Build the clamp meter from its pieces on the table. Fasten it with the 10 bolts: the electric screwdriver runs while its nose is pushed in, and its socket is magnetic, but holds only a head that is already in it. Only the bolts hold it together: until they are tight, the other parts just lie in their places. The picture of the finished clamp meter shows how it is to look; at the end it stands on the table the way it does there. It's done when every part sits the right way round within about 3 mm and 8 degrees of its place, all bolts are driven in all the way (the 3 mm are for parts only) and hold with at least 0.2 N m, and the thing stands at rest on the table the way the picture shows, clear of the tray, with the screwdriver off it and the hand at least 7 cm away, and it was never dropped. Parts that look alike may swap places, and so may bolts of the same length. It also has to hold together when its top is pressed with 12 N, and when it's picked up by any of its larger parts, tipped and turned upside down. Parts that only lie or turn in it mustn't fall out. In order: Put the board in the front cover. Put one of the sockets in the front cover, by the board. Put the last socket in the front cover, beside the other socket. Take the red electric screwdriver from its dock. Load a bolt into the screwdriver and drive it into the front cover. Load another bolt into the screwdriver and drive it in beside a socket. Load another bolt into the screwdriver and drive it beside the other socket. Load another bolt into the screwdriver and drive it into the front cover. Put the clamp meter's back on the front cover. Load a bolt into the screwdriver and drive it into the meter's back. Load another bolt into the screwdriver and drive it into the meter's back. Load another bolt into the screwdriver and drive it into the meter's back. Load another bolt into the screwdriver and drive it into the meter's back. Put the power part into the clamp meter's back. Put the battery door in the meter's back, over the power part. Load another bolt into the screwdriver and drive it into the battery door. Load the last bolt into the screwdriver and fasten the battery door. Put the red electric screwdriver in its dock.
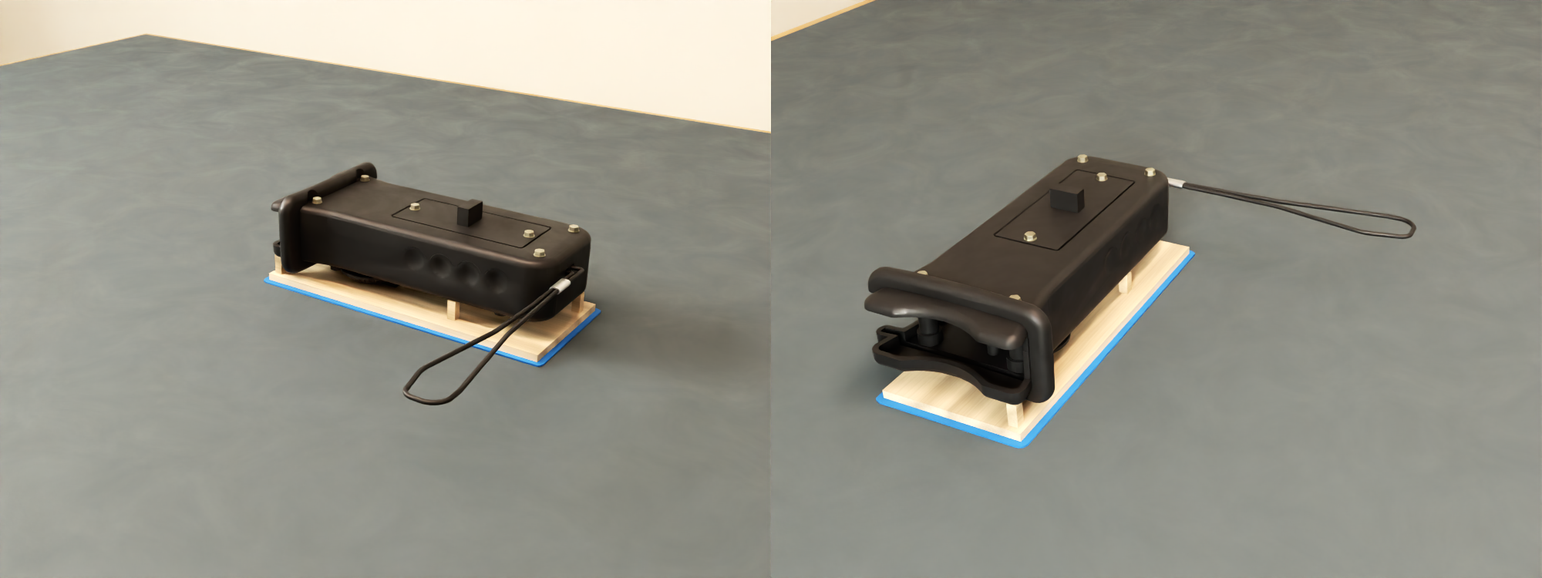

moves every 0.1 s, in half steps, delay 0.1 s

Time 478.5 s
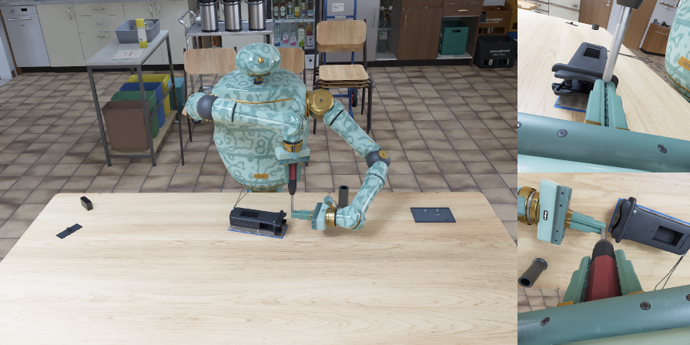C529 R521718626499600503403500477029e453653644 L521753626405508531531500595002e606722668

R500506500
R500508502
R500508502
hold
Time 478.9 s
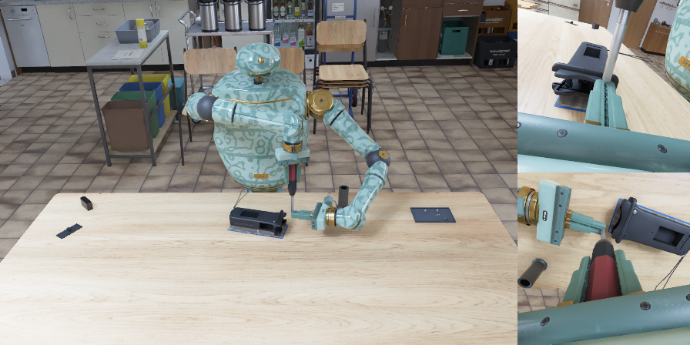C529 R521719626499600503403500477029e453654644 L521753626405508531531500595002e606722668

hold
R499498502
R499496502
hold
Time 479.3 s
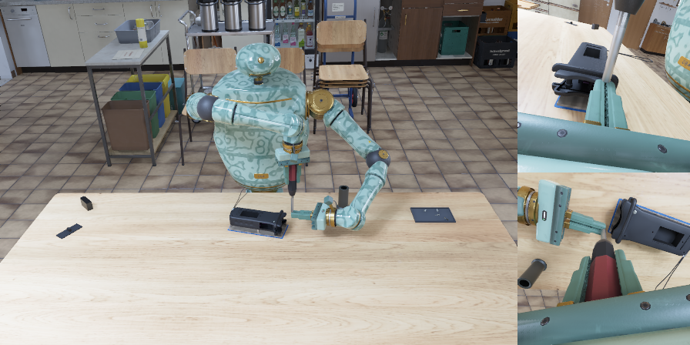C529 R521719626499600503403500477029e453654644 L521753626405508531531500595002e606722668

R500500502
hold
hold
hold
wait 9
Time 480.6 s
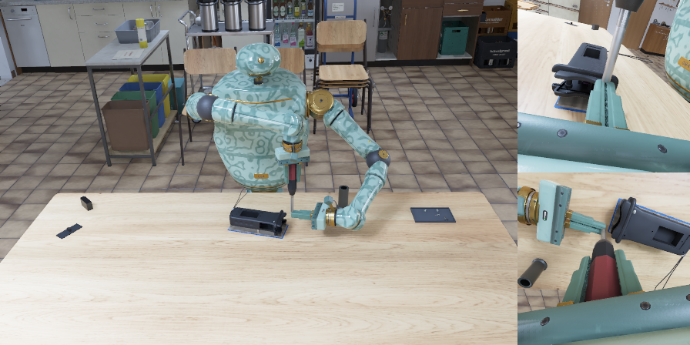C529 R521718626499600503403500477029e453653644 L521753626405508531531500595001e606722668

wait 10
L498496500500500502514
hold
hold
hold
